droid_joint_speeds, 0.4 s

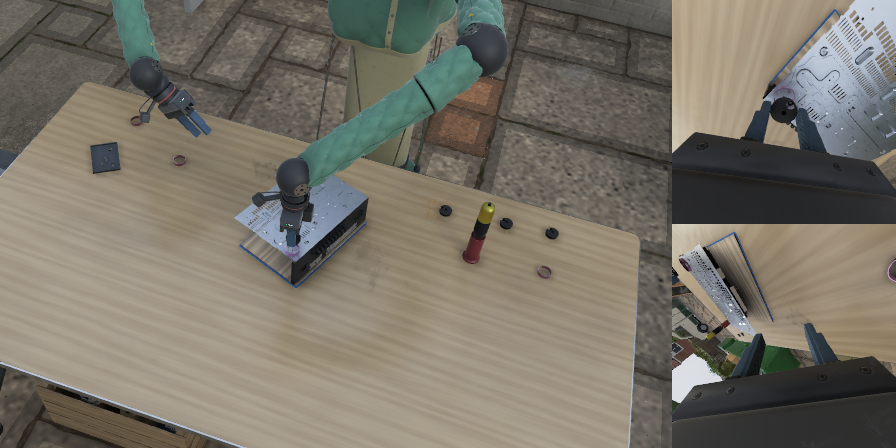R joints 93 73 -110 110 -52 51 36, 672 -349 176, 1 69 -72, -33 -68 -66, 56. L joints 106 13 -129 75 -63 61 148, 919 13 168, 0 0 -100, -99 -15 0, 36. Torso joints 694. Base. Camera 1972 363 1554, -62 -15 -77, -31 95 7

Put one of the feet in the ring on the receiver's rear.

[0.05, 0.26, -0.10, 0.07, -0.61, 0.20, 0.38, 0.49, -0.01, 0.00, 0.01, -0.01, -0.01, 0.01, 0.00, 0.72, -0.002, 0.000, -0.001, -0.003]
